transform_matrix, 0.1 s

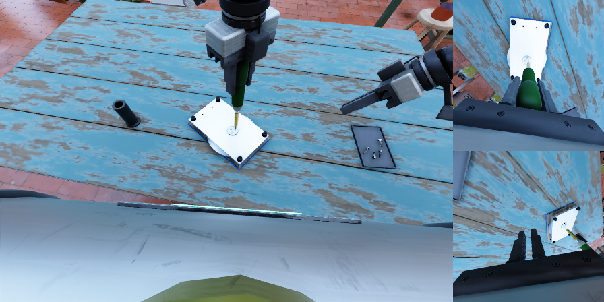R 401 -278 905, 9 49 -86, -73 62 28, 12. L 387 -2 975, -1 -1 -100, 67 -74 1, 34. Base. Head 4 64. Camera 102 4 1231, 44 3 -90, 7 -100 0
right matrix: -0.676 -0.732 0.087 0.401 -0.609 0.621 0.494 -0.278 -0.416 0.281 -0.865 0.905; gripper: 0.012
left matrix: 0.740 0.673 -0.006 0.387 0.673 -0.740 -0.014 -0.002 -0.014 0.007 -1.000 0.975; gripper: 0.034
base: 0.000 0.000 0.000
head: 0.070 1.118

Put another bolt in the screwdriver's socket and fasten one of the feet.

right matrix: -0.364 -0.929 0.071 0.397 -0.832 0.359 0.423 -0.305 -0.419 0.095 -0.903 0.897
left matrix: 0.739 0.673 -0.006 0.387 0.673 -0.739 -0.015 -0.002 -0.014 0.007 -1.000 0.976; gripper: 0.000
